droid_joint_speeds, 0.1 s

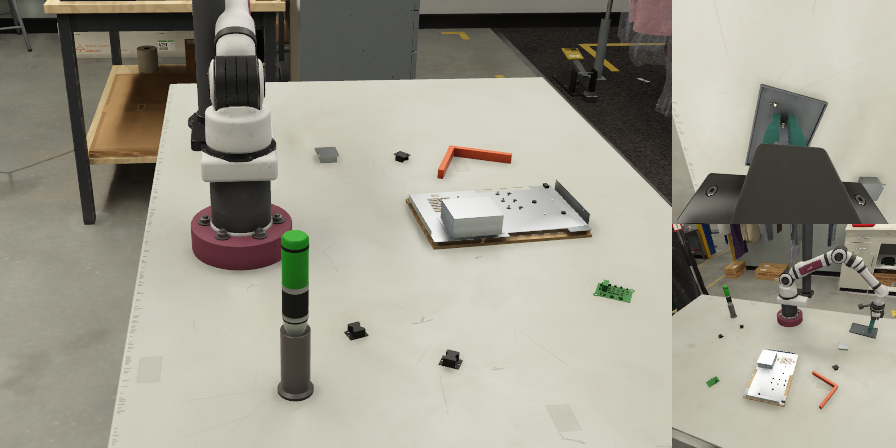R joints -90 57 76 -14 55 -16, 1 494 775, 0 0 -100, 100 2 0, 11. Camera 1 -1324 1496, 11 88 -47, 99 -11 2

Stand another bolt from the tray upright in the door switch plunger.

[0.00, 0.00, 0.00, 0.00, 0.00, 0.00, 0.91]
